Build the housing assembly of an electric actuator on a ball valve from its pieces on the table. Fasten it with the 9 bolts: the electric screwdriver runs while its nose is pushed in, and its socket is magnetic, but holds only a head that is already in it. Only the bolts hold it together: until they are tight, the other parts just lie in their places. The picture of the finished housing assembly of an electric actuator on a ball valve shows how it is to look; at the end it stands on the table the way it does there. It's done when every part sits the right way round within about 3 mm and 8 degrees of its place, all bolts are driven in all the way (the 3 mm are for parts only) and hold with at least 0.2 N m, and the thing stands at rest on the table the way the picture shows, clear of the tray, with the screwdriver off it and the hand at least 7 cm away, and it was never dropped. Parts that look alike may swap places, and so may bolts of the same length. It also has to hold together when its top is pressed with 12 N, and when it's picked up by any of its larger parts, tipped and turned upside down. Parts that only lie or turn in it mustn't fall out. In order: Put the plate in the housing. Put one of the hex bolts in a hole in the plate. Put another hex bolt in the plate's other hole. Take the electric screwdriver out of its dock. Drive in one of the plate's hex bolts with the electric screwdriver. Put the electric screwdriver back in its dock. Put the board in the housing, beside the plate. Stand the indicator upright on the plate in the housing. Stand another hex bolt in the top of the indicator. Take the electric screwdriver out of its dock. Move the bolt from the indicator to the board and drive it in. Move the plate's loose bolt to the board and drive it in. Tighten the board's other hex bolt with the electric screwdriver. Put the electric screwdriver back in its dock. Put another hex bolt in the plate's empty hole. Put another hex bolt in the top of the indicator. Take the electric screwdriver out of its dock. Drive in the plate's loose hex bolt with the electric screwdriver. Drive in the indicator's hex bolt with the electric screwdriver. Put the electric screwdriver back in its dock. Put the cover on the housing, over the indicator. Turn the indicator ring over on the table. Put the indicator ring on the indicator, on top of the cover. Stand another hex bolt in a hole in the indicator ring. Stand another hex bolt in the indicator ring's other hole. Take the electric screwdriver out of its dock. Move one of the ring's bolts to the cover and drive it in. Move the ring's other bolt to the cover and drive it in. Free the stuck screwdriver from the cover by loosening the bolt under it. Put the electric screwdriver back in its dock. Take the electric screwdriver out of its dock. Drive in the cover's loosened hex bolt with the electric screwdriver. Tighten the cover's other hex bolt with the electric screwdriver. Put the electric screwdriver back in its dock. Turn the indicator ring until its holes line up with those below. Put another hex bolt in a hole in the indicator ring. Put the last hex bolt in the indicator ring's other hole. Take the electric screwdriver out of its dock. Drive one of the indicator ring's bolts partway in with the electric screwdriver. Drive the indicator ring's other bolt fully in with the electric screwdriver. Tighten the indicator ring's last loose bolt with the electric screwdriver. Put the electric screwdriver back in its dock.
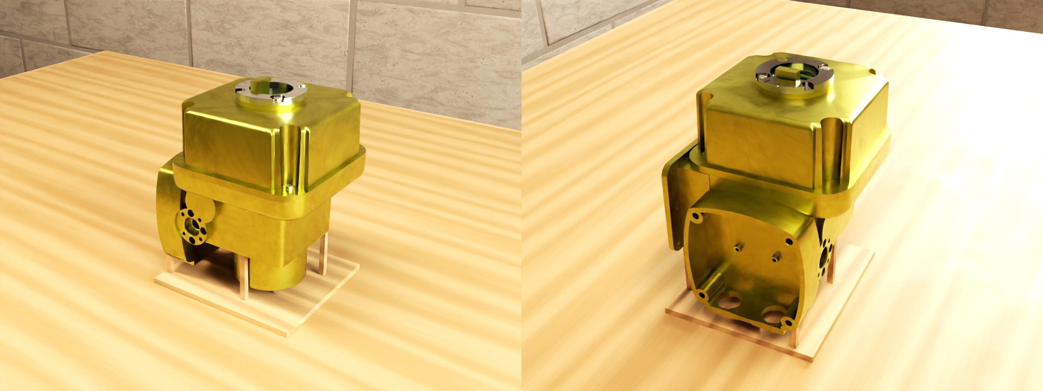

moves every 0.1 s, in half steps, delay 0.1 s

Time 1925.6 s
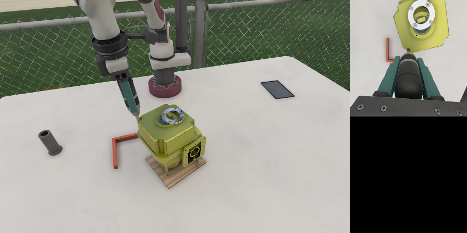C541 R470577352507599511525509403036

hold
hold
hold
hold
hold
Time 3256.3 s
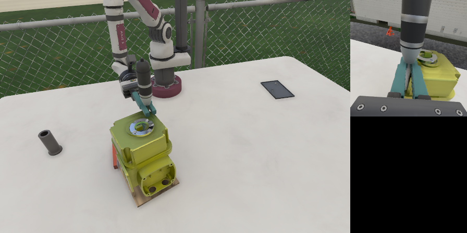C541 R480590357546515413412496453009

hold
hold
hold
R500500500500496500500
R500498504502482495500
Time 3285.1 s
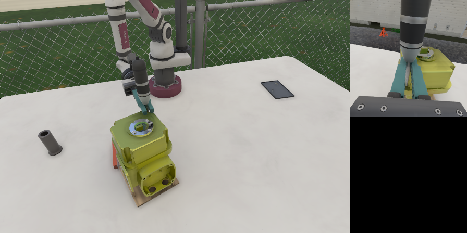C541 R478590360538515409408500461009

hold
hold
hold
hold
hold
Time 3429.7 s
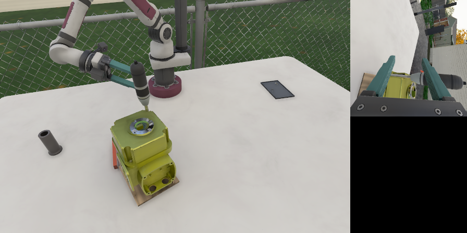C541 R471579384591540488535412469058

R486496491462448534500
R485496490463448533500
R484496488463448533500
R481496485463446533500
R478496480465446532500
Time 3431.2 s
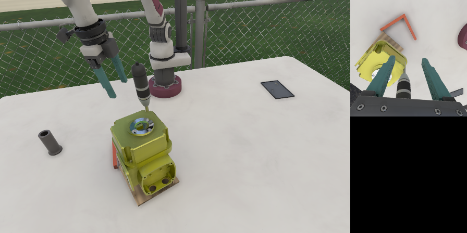C541 R458575369508599509526489596058

R518500490497494506500
R518500495
R514500497
R511500499
hold
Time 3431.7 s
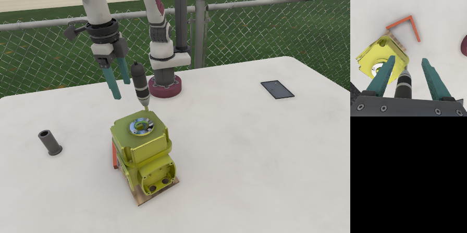C541 R462575367504600508523492597058

hold
hold
hold
hold
hold
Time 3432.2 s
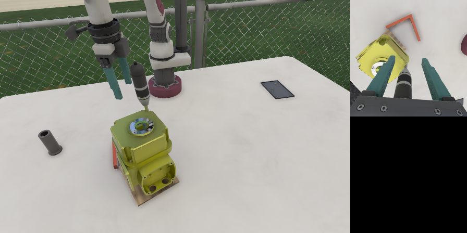C541 R462575367504600508523492597058

hold
hold
hold
hold
hold
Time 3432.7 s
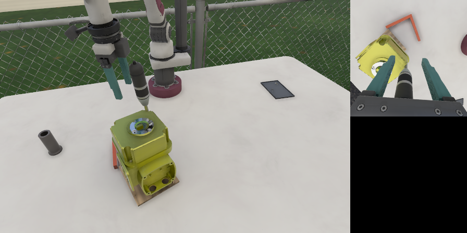C541 R462575367504600508523492597058

hold
hold
hold
hold
hold
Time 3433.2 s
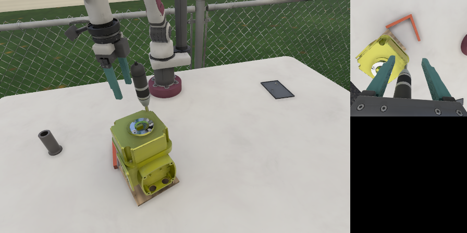C541 R462575367504600508523492597058

hold
hold
hold
hold
hold
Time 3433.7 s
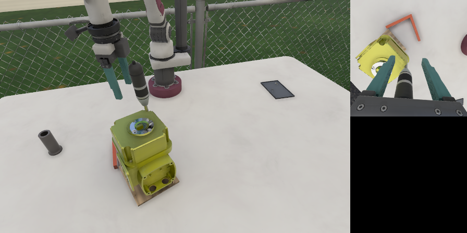C541 R462575367504600508523492597058

hold
hold
hold
hold
hold
hold
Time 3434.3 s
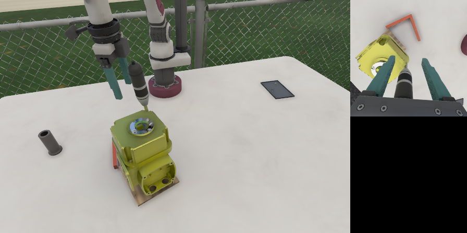C541 R462575367504600508523492597058

hold
hold
hold
hold
hold
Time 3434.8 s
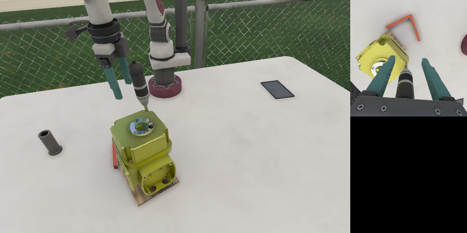C541 R462575367504600508523492597058

hold
hold
hold
hold
hold
hold
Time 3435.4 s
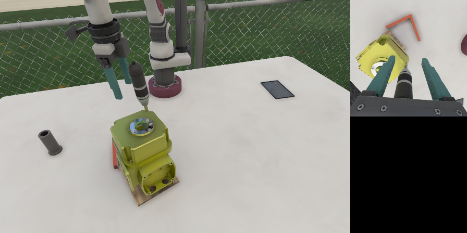C541 R462575367504600508523492597058

hold
hold
hold
hold
hold
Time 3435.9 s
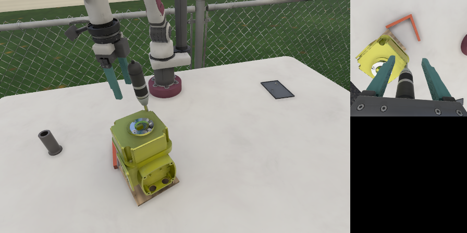C541 R462575367504600508523492597058

hold
hold
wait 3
R502500499
R504500498
R507500496
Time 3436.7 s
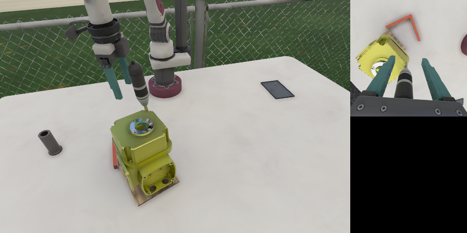C541 R462575367504600508523492597058

R512500496
R512500496
R512500496
R512500496502500499500
R512500496
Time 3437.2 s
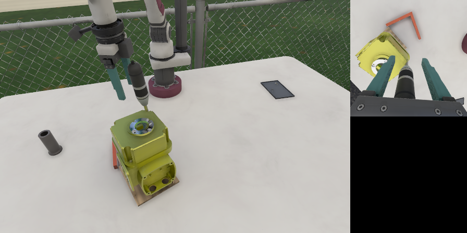C541 R465575366504600508523492597058

R512502496
R512502496
R512500496
R511500494
R511500494
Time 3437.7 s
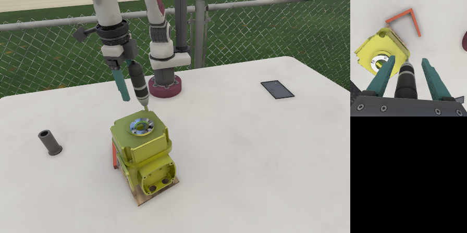C541 R468575365504600509523491597058

R512500496
R512500496
R512500496
R512500496502500499500
R512500496
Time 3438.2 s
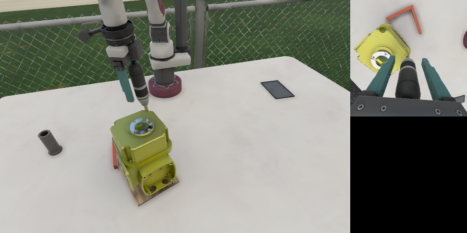C541 R471576364504600509523491597058

R511500499
R511500499500500500500
R511500499
R512500498
R511500499500500500490
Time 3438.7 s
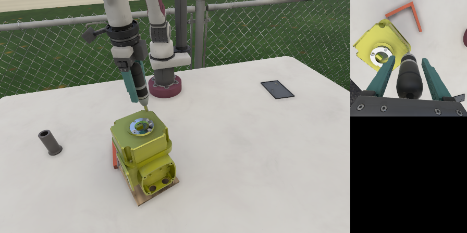C541 R474576363504599509523490597058

R508502498
R504504498
R502506499
hold
R500504500
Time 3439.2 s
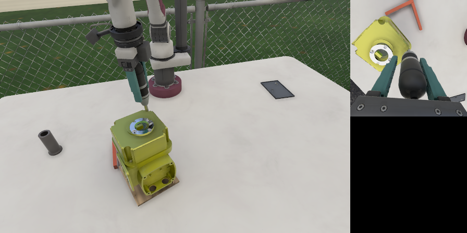C541 R475576363504599509523490597048

R500502500
hold
hold
hold
hold
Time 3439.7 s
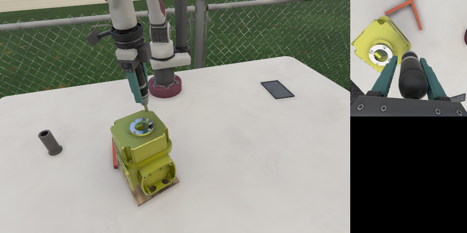C541 R475577363504599509523490597048

hold
hold
hold
hold
hold
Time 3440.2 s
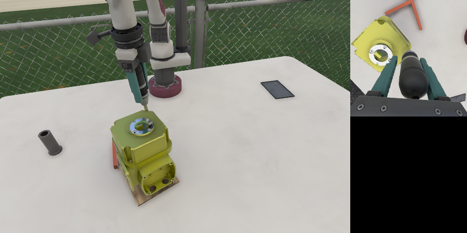C541 R475577363504599509523490597048

hold
hold
R499500503497500499500
R496500505492500498500
R496500505491500496500
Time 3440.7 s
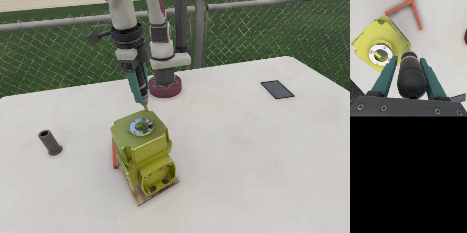C541 R475577363504600508523491597048

R497498504
R499498503497500499500
R500500500
hold
hold
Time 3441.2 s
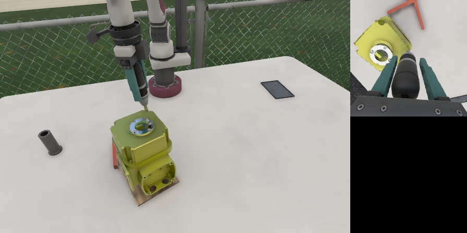C541 R475577364506600504523495597048

hold
R500500500500500500460
R500500500500500500460
R500500500500500500460
hold
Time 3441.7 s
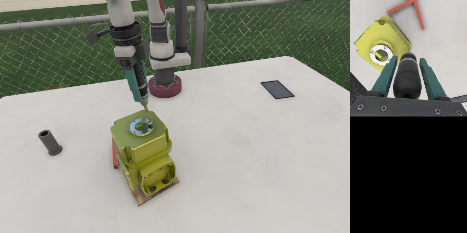C541 R475577364506600504523495597041

R500500500500500500490
R499500498498500501490
R499500498498500501490
hold
hold
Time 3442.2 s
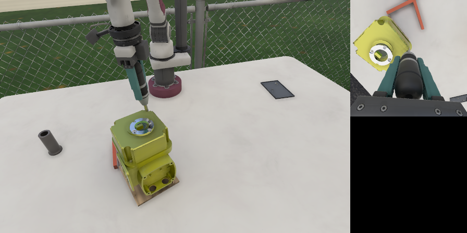C541 R475577364506600505523494597036

hold
hold
hold
hold
hold
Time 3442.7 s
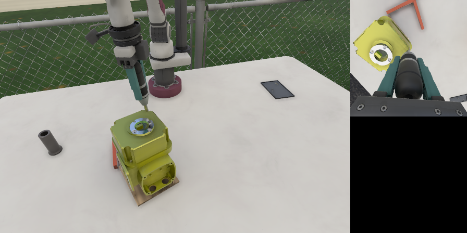C541 R475577364506600505523494597036

hold
R500498500
hold
hold
hold
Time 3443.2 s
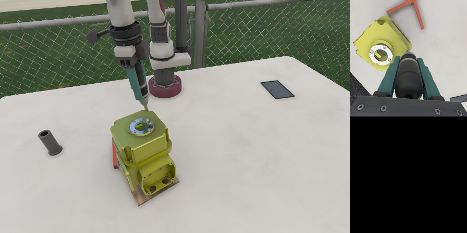C541 R475577364506600504523494597036

R499498498
hold
hold
hold
hold
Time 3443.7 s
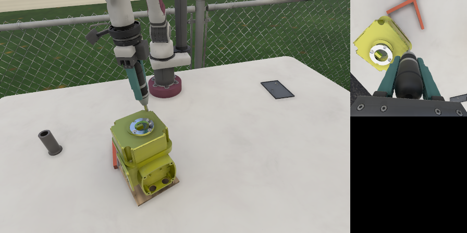C541 R475577364506600504523494597036

hold
hold
hold
hold
hold
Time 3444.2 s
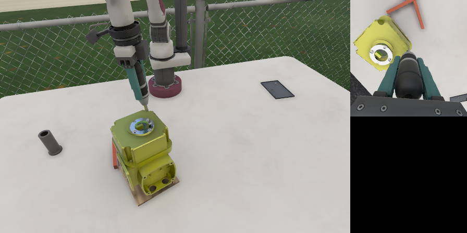C541 R475577364507600504523494597035

hold
hold
hold
hold
hold
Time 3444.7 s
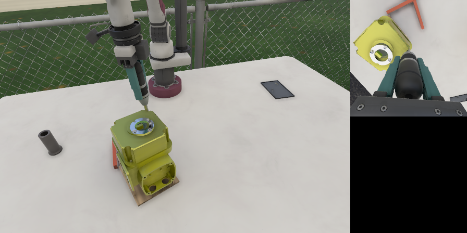C541 R475576364507600504523494597035

hold
hold
hold
hold
hold
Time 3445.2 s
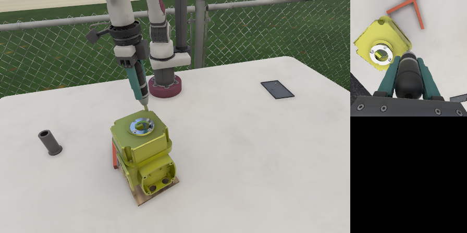C541 R475576364507600505523494597035

hold
hold
hold
hold
hold
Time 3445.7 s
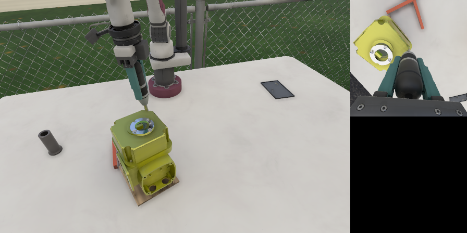C541 R475576364507600505523494597035

hold
hold
hold
hold
hold
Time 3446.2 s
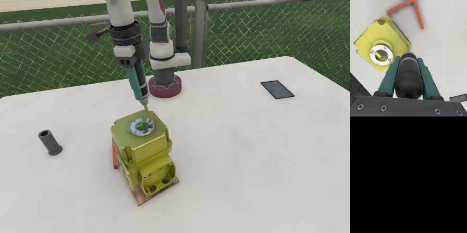C541 R475576364506600504523494597035

hold
hold
hold
hold
hold
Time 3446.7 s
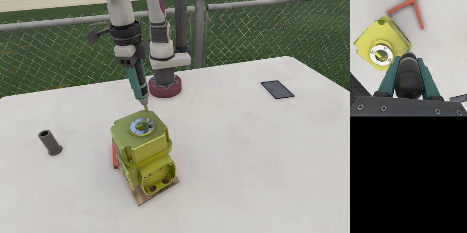C541 R475576364506600505523494597035

hold
hold
hold
R499502498
hold
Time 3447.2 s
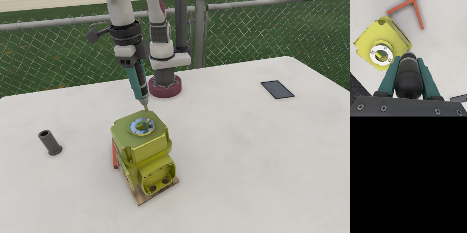C541 R475576364506600505523494597035

R500500500
hold
hold
hold
hold
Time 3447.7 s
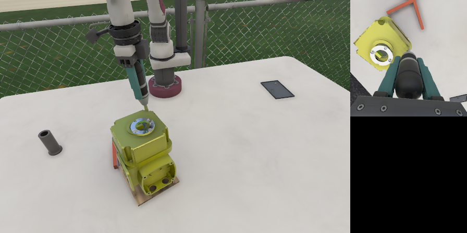C541 R475576364506600505523494597035

hold
hold
R500502500496500502500
R501502502495500503500
R501500502493500504500
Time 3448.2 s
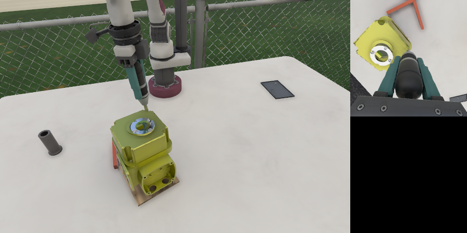C541 R475576364505600503523495597035

R501500502493500504500
hold
hold
hold
hold
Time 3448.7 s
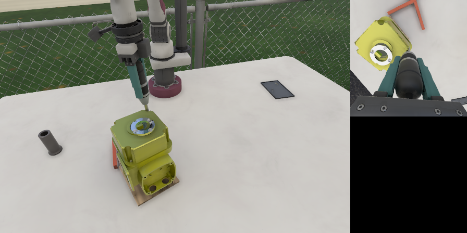C541 R475576365505600502523497597035

hold
hold
R499504498
R499502498
hold
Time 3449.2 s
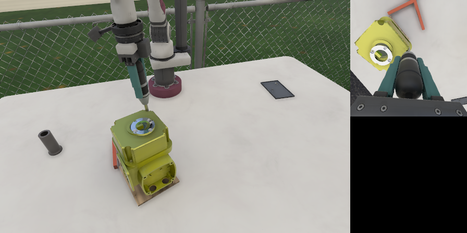C541 R475576365505600502523497597035

hold
hold
R502500499
R502500499496500502500
R503502501493500504500
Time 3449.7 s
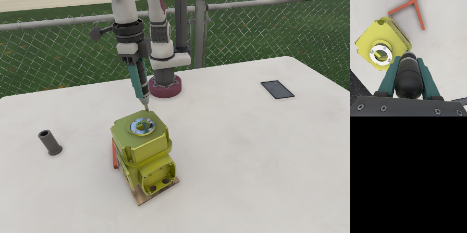C541 R475576365504600501523498597035

R502500504
R501500502495500503500
hold
hold
hold
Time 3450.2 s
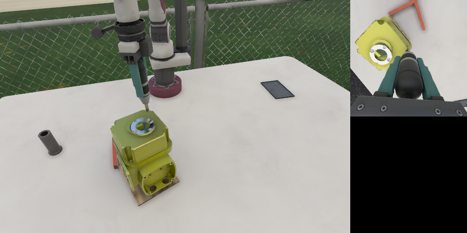C541 R476576365503600500523499597035

hold
hold
hold
hold
hold
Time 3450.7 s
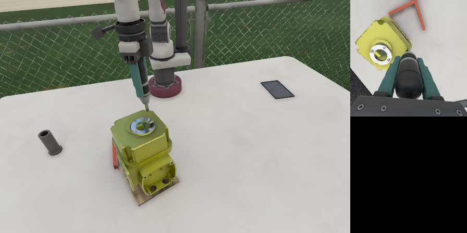C541 R476576366503600500523500597035

hold
hold
R500500500495500503500
R503502501491500505500
R503502501490500507500
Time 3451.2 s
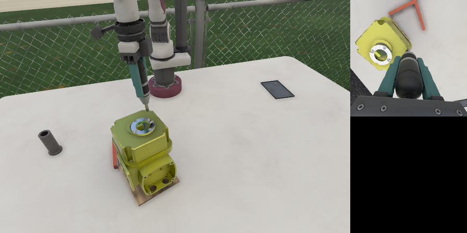C541 R476576366502600499523501597035

R500502500488500507500
R500504500488500507500
R499500498
hold
hold
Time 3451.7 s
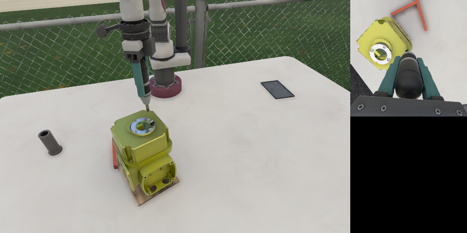C541 R476576366499600493522507597035

hold
hold
hold
hold
hold
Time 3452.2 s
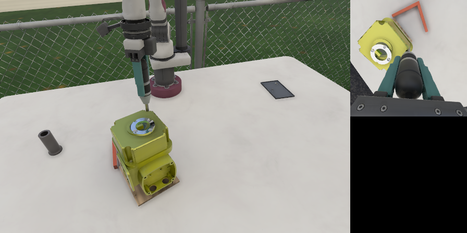C541 R476576366498600493522507597035

hold
hold
R499504498
R500500500
R500500500500500500500
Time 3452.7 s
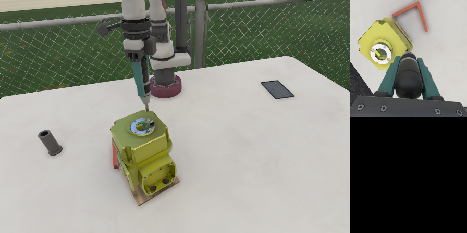C541 R476576366498600494522506597035

R501502502
R501502502
hold
hold
hold
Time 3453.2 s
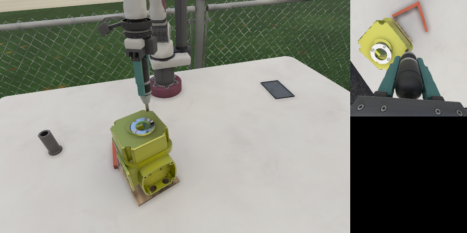C541 R476576367498600493523508597035

R501504502501502497500
hold
hold
hold
hold
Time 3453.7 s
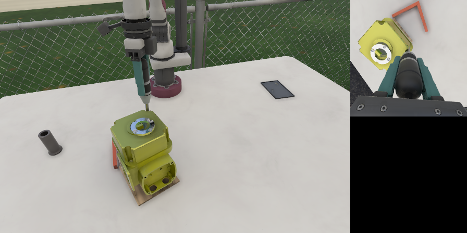C541 R476576367498600493523508597035

hold
hold
R501504502499500498500
R500502500500500500500
R501502502496500502500
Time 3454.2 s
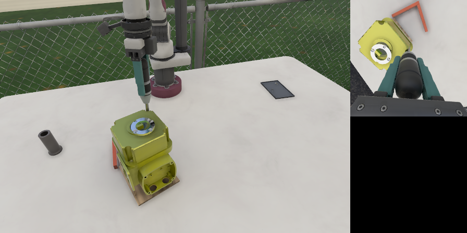C541 R477577367498600492523508597035

R501502502496500502500
hold
R500502500498500501500
hold
hold
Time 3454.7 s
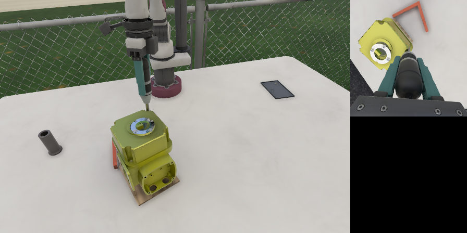C541 R477577368497599490523510597035

hold
hold
R499502498
hold
hold
